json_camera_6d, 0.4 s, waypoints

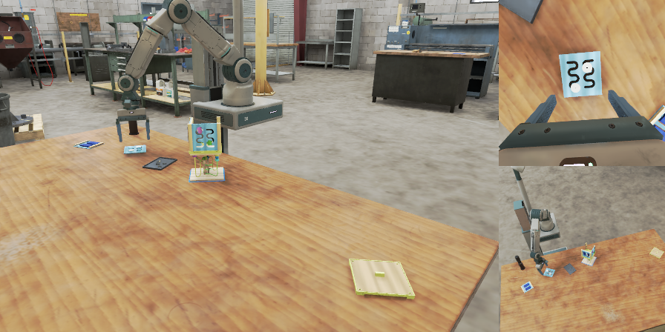R -481 -118 1530, 5 98 19, -96 10 -25, 100. Base. Camera 1231, 0 -94 -35
{"arm": {"position": [-0.481, -0.118, 1.530], "rotation": [0.267, 0.172, -0.948, -0.962, 0.099, -0.253], "gripper": 0.100}, "base": [0.000, 0.000, 0.000]}

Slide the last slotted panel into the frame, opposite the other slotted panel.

{"arm": {"position": [-0.485, -0.098, 1.542], "rotation": [0.263, 0.168, -0.950, -0.964, 0.097, -0.249], "gripper": 0.097}, "base": [0.000, 0.000, 0.000]}
